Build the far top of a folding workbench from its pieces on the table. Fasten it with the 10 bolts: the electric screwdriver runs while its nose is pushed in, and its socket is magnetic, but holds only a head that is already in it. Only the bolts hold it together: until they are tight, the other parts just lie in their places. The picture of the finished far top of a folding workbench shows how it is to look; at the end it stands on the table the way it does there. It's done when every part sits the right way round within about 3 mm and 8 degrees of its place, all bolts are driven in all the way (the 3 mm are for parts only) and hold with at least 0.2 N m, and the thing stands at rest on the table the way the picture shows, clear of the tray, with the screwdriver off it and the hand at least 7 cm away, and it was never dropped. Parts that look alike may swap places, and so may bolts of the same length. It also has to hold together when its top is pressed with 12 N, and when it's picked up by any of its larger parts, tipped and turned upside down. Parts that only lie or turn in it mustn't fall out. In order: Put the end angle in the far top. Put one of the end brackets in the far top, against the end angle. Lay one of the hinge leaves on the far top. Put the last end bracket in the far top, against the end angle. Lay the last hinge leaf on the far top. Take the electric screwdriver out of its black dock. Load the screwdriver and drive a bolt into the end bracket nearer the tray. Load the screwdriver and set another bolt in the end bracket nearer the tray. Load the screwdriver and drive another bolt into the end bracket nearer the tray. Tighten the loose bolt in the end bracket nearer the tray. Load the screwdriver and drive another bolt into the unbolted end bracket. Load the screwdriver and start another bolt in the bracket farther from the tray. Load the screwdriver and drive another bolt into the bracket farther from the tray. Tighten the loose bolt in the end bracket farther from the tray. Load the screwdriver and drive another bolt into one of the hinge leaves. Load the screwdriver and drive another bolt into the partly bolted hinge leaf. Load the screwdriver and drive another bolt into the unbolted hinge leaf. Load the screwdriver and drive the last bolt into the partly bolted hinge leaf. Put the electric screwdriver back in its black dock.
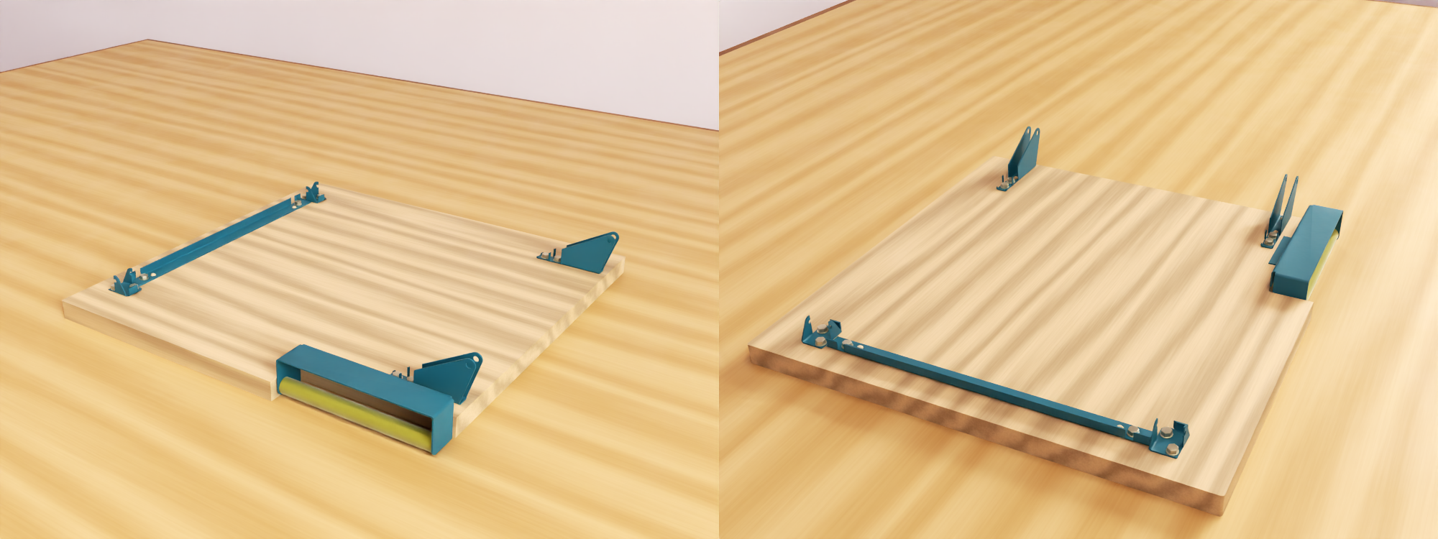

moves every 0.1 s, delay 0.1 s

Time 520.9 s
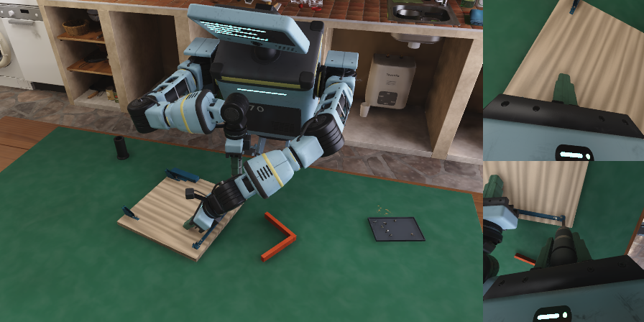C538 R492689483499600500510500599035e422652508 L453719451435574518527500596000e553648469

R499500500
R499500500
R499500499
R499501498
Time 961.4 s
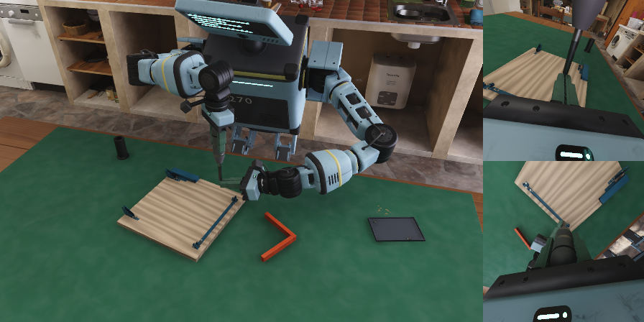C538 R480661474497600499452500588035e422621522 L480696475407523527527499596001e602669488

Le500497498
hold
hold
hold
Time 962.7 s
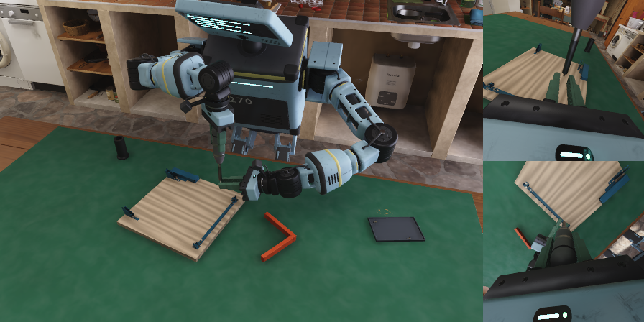C538 R479661474497600499452500588035e422624521 L480696475407523527528499596015e602668488

R500490500
R500491500e501488503
R500494500
hold
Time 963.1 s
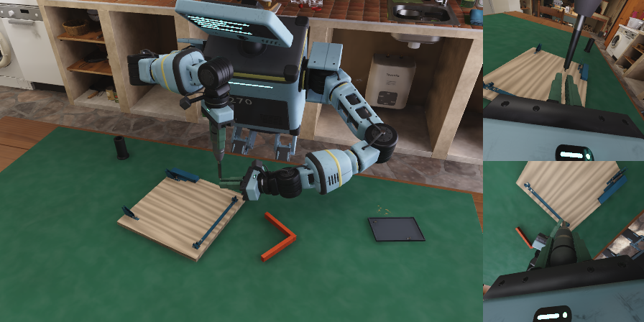C538 R479658474497600499452500588035e423620522 L480696475407523527527499596009e602668488

hold
hold
hold
hold
hold
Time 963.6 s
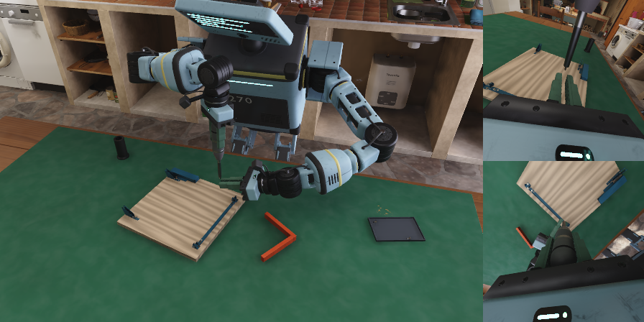C538 R479658474497600499452500588035e422619522 L480696475407523527527499596009e601668488

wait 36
R498499500 L498501500500500499492
R494501500500502500500 L495503499499500497500
R486503498500504500500 L488507499498500494500
R478506496500506500500 L479511500496500490500
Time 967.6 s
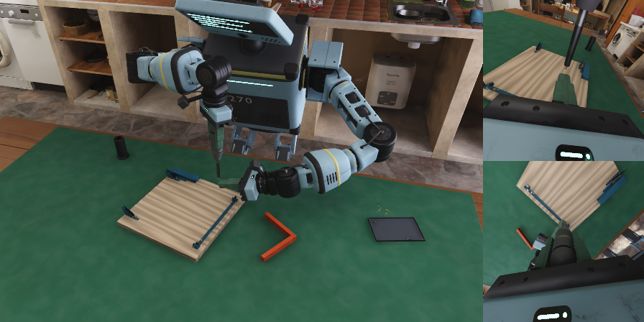C538 R477658474497600499454500589035e422620523 L478697475407527527527499596000e600667487

R469509494500508500500 L470515500496500485500
R461511492500510500500 L463517499495500482500
R455512491500511500500 L460519498494500480500
R454513490500511500500 L460521497493500479500
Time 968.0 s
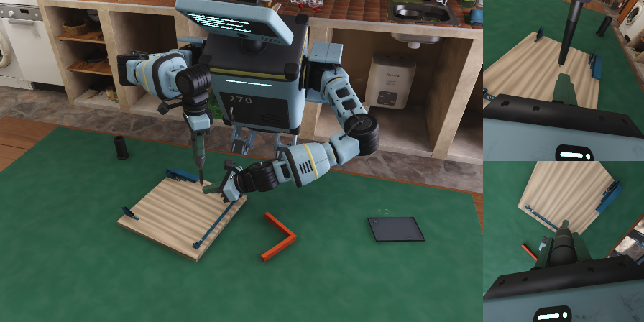C538 R460663470497600499468500595035e410624526 L462705474418552524528499596000e577651479

R454513491500511500500 L465520497493499481500
R455513492500512500500 L471517497494499484500
R456513492500512500500 L479515497496500489500
R457513492500511500500e484505510 L487514499498500493500
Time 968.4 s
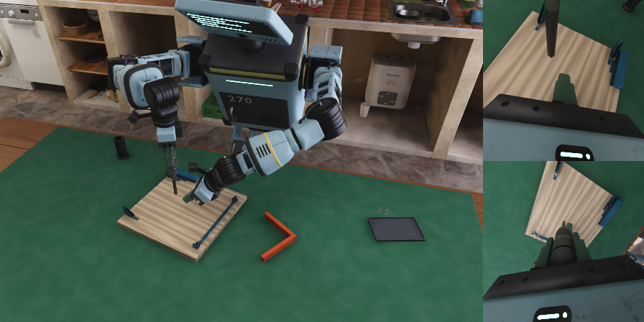C538 R442669467497600500484500599035e403627530 L449712473432571519528500596000e557642480

R459512492500511500500 L494513500499500496500
R459511492499511501500 L497510501
R462512494500510501500 L500510502
R466508495500509500500 L500504500
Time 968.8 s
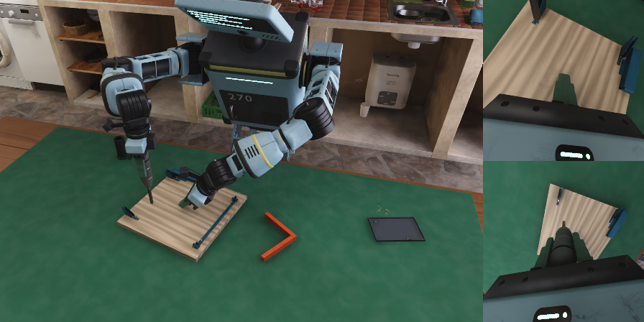C538 R423675463497600500500500600035e397630534 L447718473436574518528500596000e549643482

R474508496500507500500 L501503500
R481508496499505500500 L501502500
R489507497 L500502500
R496507499 L500502500
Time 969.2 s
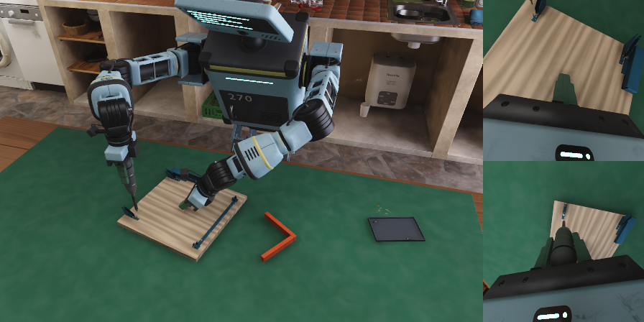C538 R413679461497600500510500599035e395633535 L447719473436574518528500596000e548644482

R500505499 L500502501
L500502501
L500503501
hold
R500499500
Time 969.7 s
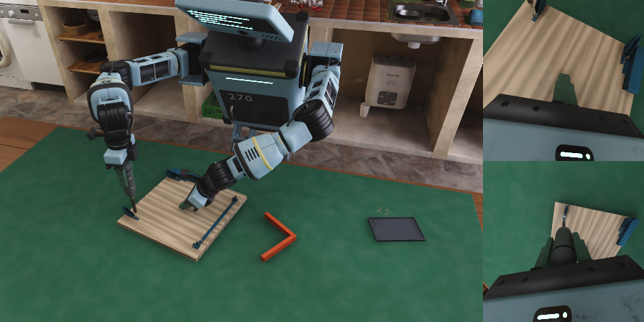C538 R412681461497600500510500600035e395634535 L447719473435574518528500596000e548644482

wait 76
R500500500
R500501500
R499503500
R499505500
R499508500
